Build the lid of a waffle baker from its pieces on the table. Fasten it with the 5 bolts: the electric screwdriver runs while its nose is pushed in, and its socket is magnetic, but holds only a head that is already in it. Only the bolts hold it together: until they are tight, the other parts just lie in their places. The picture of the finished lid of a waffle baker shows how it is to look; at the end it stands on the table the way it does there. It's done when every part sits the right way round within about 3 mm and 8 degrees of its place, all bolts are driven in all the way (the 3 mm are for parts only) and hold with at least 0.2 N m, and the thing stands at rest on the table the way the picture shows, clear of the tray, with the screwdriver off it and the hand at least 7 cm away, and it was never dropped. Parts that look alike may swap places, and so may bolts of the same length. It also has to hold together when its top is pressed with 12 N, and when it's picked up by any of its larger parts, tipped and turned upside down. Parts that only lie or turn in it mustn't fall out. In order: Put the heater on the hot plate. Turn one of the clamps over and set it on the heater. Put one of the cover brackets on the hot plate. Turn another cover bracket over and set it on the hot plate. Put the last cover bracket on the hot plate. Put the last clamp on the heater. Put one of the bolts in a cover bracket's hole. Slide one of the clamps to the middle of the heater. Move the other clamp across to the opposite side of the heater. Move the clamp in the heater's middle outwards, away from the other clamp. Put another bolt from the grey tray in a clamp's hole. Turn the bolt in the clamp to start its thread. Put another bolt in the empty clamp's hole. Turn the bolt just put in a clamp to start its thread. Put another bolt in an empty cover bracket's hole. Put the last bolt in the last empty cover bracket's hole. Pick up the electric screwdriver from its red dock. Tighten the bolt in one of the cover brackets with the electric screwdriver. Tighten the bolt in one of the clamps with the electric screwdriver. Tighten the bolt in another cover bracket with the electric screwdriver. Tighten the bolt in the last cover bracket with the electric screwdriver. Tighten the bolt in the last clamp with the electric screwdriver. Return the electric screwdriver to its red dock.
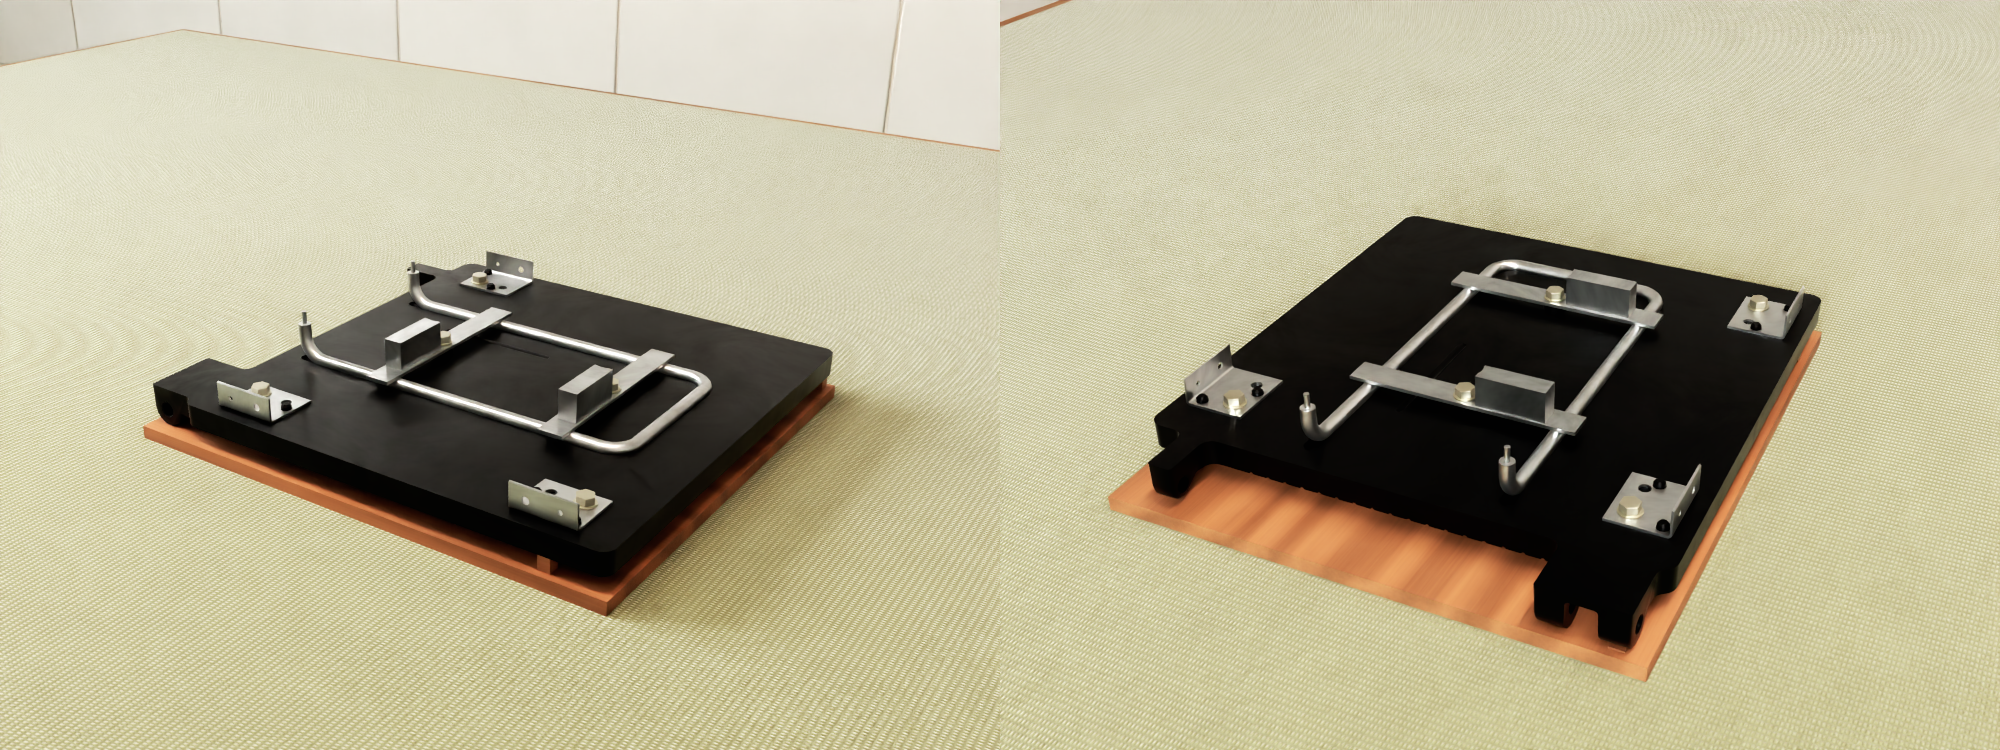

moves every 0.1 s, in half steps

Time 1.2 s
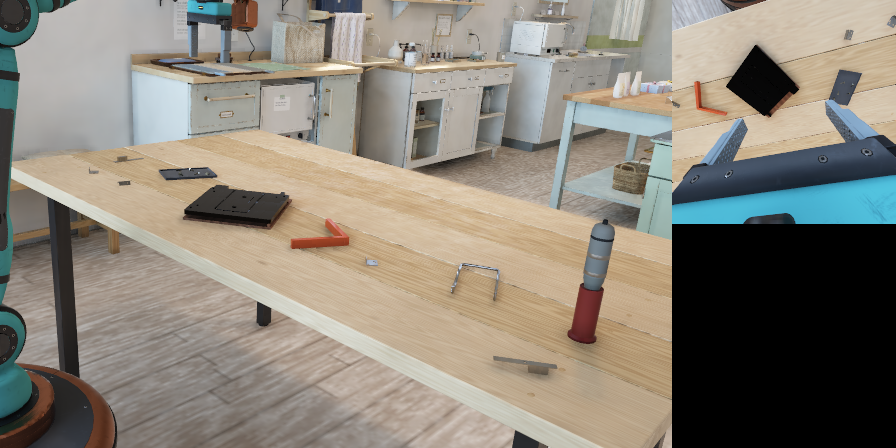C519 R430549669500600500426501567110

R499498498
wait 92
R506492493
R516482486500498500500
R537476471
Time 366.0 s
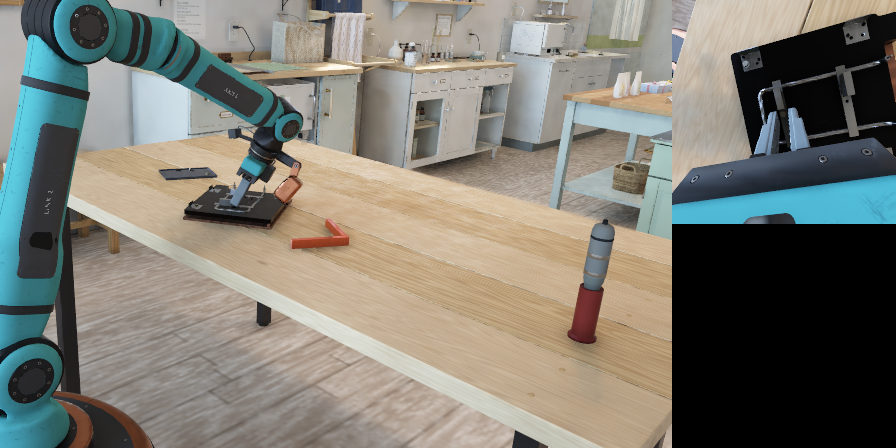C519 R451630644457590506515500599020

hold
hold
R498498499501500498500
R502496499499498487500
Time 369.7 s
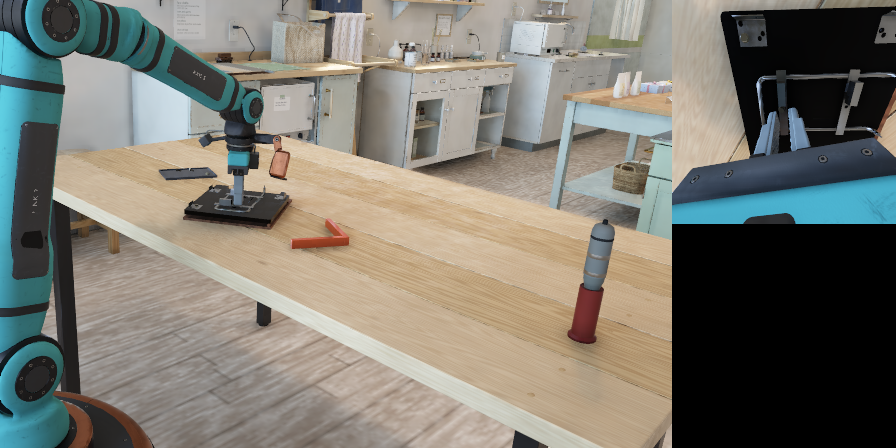C519 R453630644500600499494501600015

hold
hold
R499500498500500500492
hold
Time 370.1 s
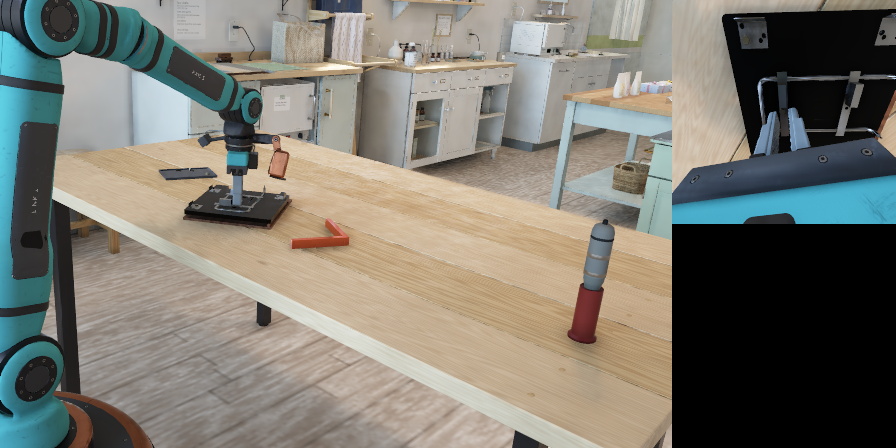C519 R453630644500600499494501600011

hold
R501498498500500500497
hold
hold
hold
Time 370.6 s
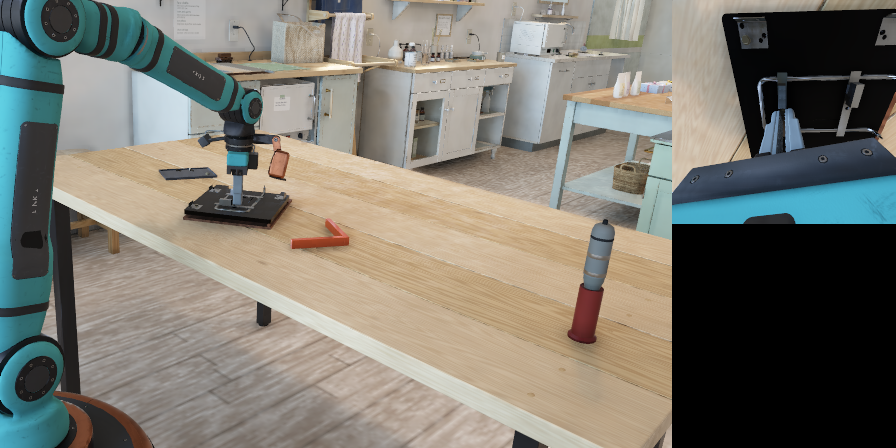C519 R453630644500600499494501600006

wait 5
R499498498501506498500
R499498496501538498500
R498500493501576498500
R498500491500604500500
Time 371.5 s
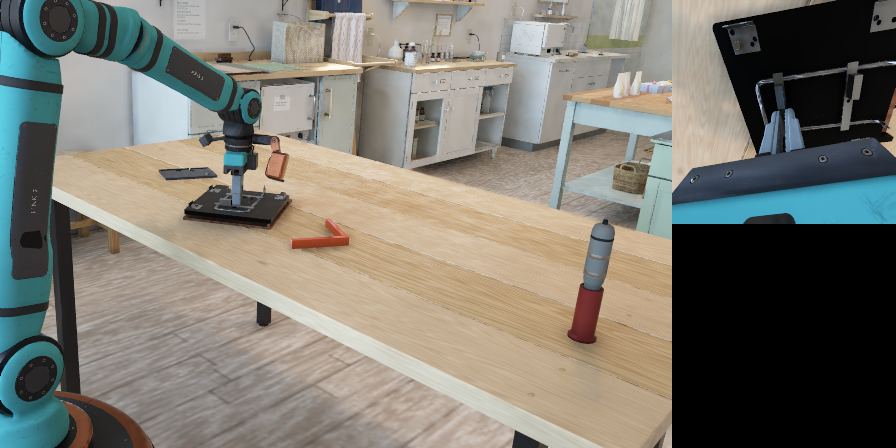C519 R453630643500600500514500599006

R496500493500606500500
R497500495500576500500
R497500497500538500500
hold
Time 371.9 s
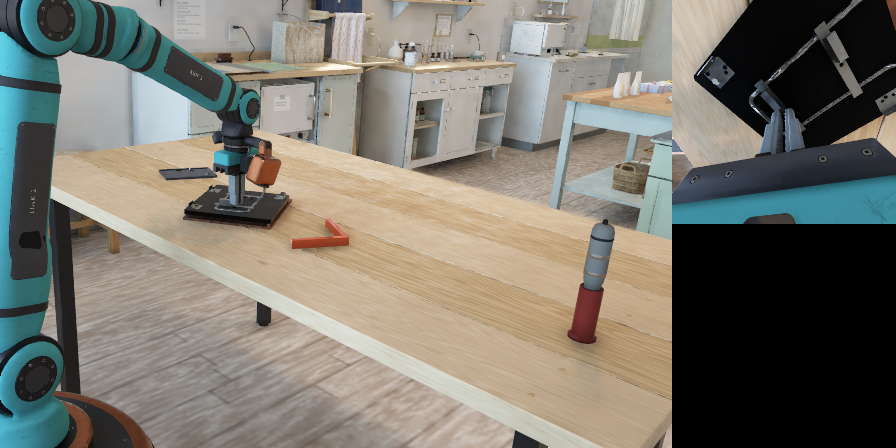C519 R452630642500600500560500580006

R501500498500500500508
hold
hold
R498496499500500500500
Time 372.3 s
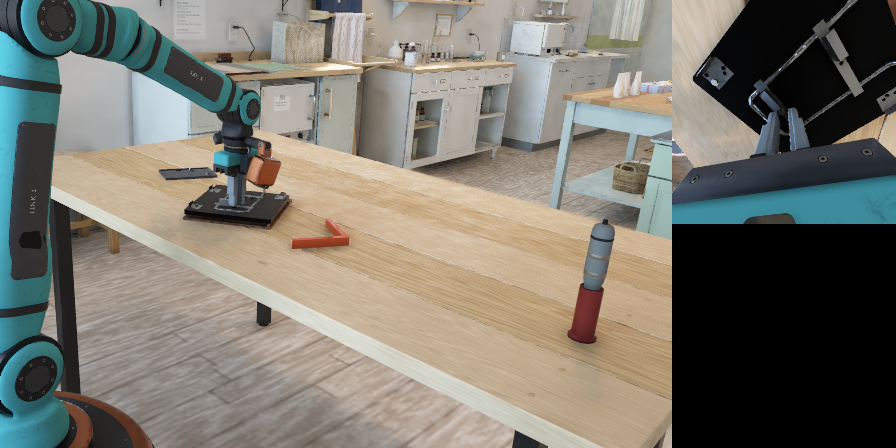C519 R452630642500600500560500580014

R498496499500494500500
R499496502500462500500
R501496502500424500500
R501496504500396500500
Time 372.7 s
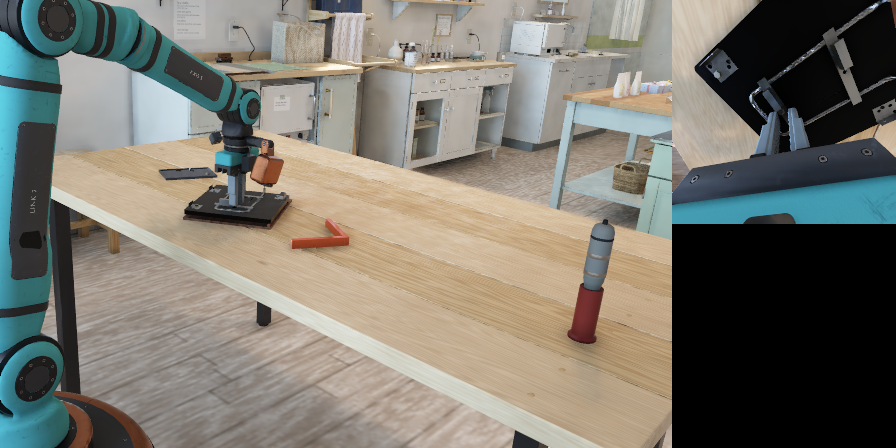C519 R452630643500600500543500590014

R501496504500388500500
R500496506500386500500
R498498506500392500500
R499498504500424500500
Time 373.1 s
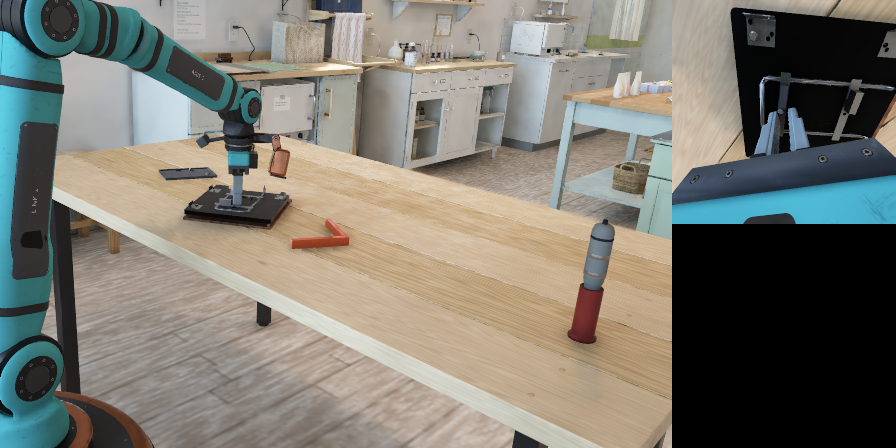C519 R453630644500600499476501597014

R498498499502462501493
hold
hold
R499498498500502500497
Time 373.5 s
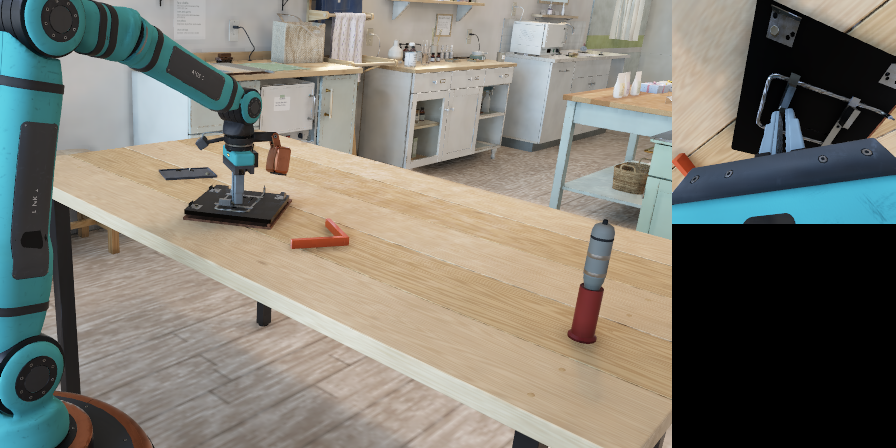C519 R452630644500600500460500592006

hold
hold
R501498498500500500505
hold
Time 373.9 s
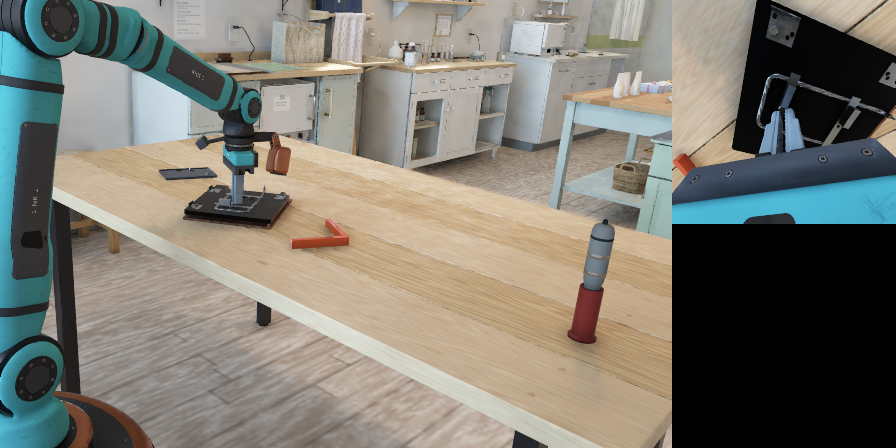C519 R452630644500600500460500592006

hold
hold
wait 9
R499500498500528500500
R500502494500566500500
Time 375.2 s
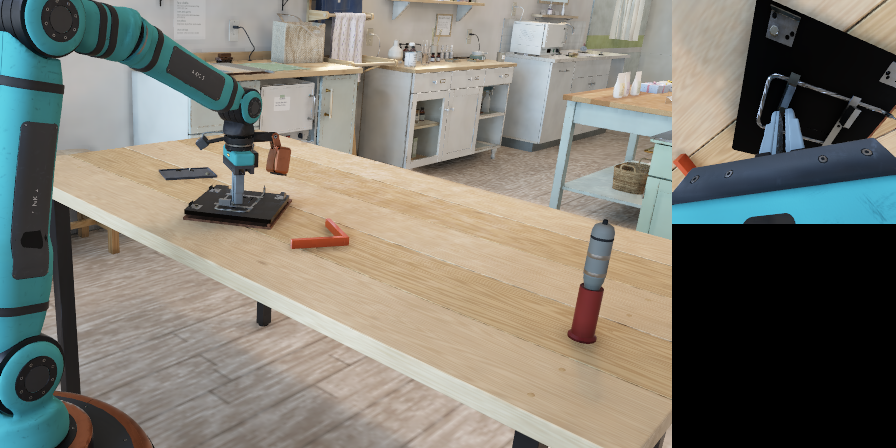C519 R452630644500600500464500593006

R500502492500598500500
R498502491500610500500
R498502491500614500500
R496502491498614499500
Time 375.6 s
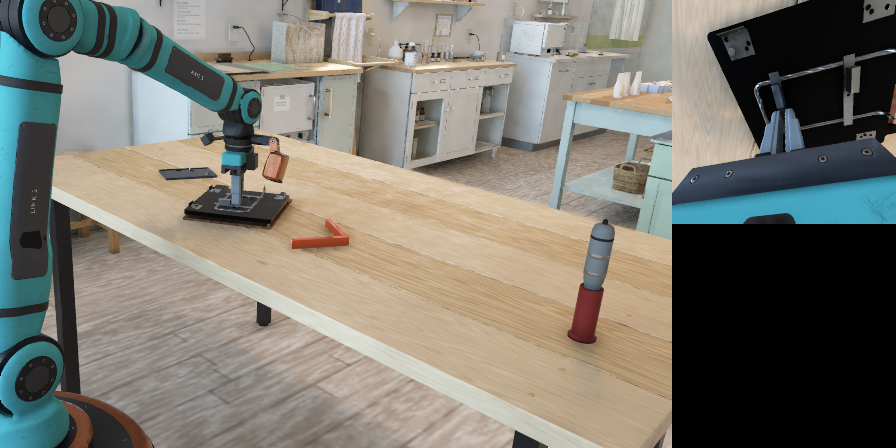C519 R452630643500600500525500597006

R498502493498588499500
hold
R499500498500516500500
R498500499500504500514
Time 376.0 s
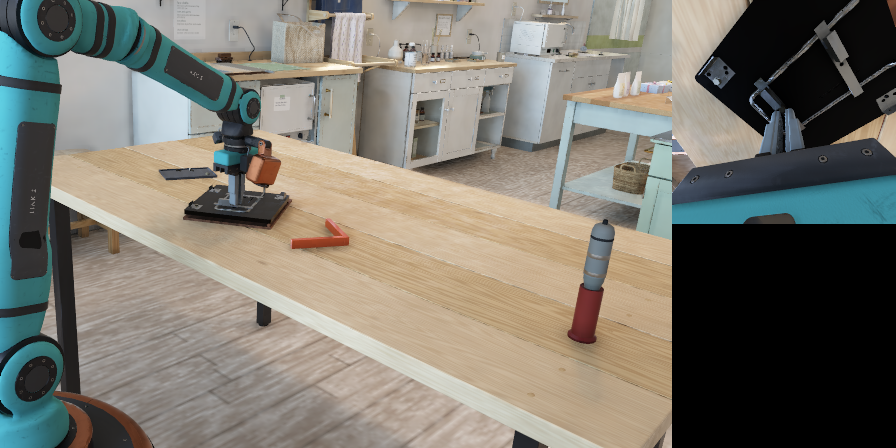C519 R452630642500600499559501581006

R498500499500502500508
R500500500500500500500
R502498501500472500500
R502496501500434500500
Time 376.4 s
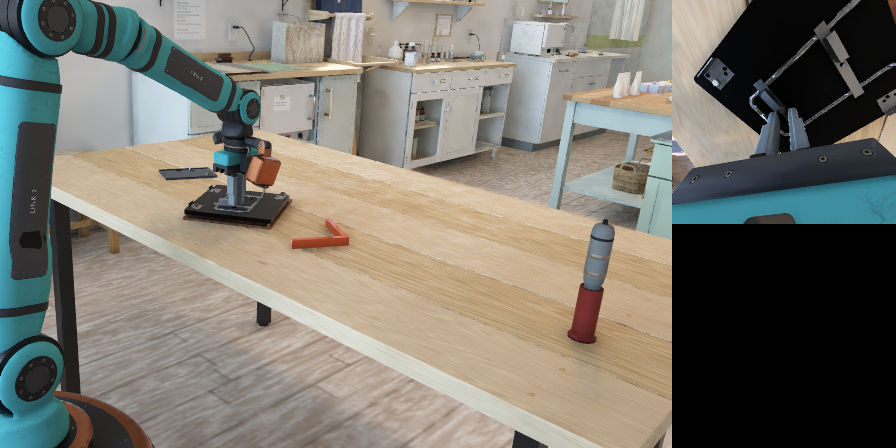C519 R452630642500600499557501582014

R503496505500402500500
R502496507502390501500
R500498506502386501500
R499498504502388501500
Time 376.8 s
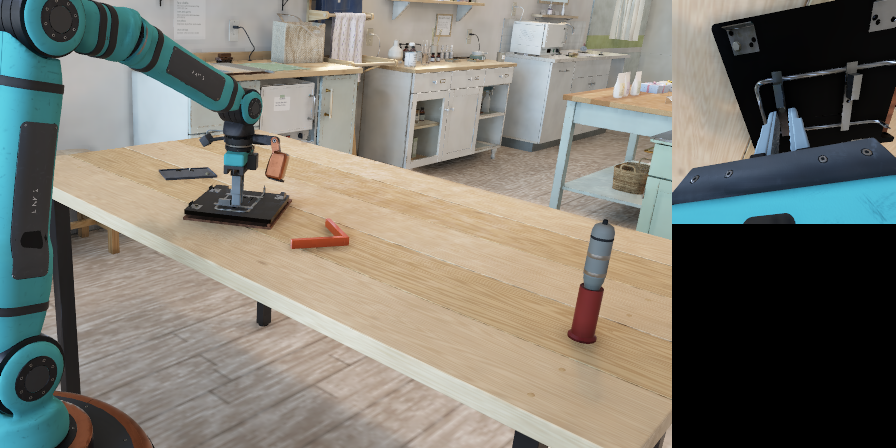C519 R453630644500600499498501600014

R498496501501414498500
R499496502501452498493
hold
R501498498500496500497
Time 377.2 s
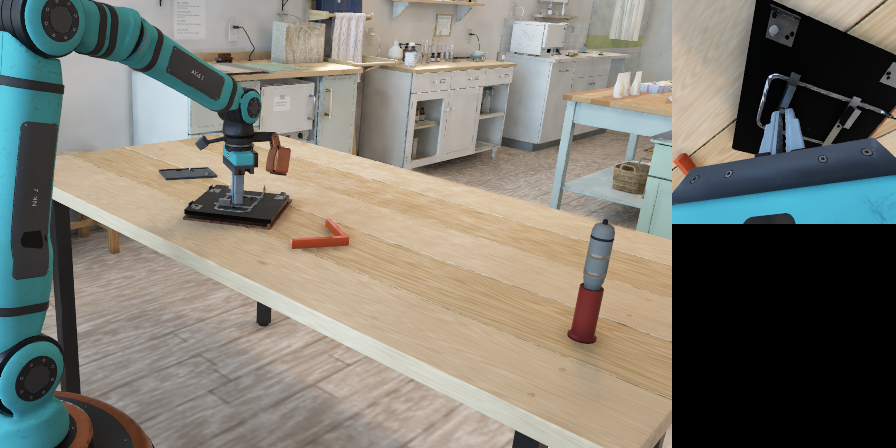C519 R452630644501600500460501592006

hold
R499498498
hold
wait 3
R501498498502518501500
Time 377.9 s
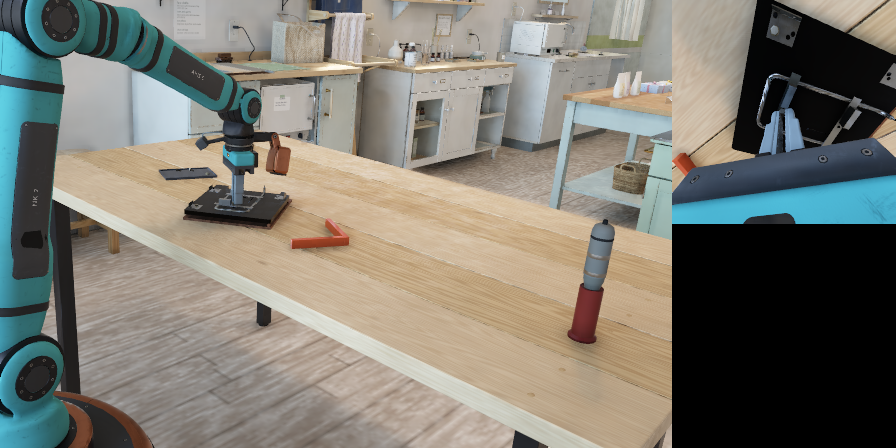C519 R452630644501600499460501592006

R502500494502556501500
R502502492500590500500
R500502492500608500500
R498502491500612500500
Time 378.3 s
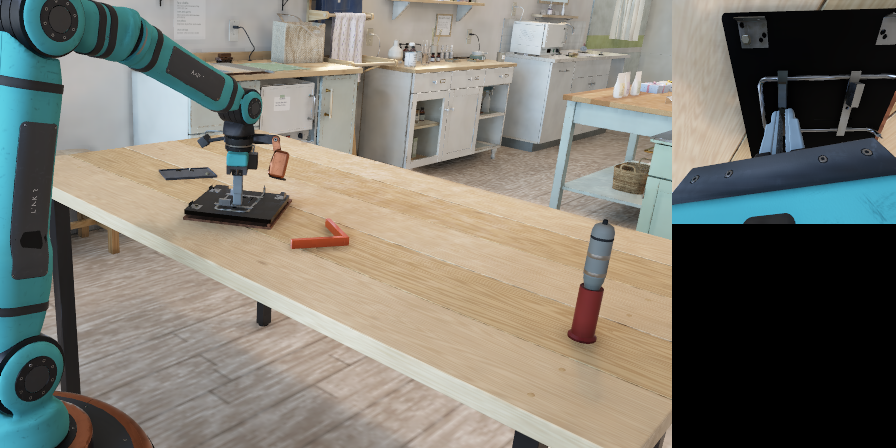C519 R453630643500600500503500600006

R496502491500614500500
R496502493500598500500
R497502497500562500500
R498500499
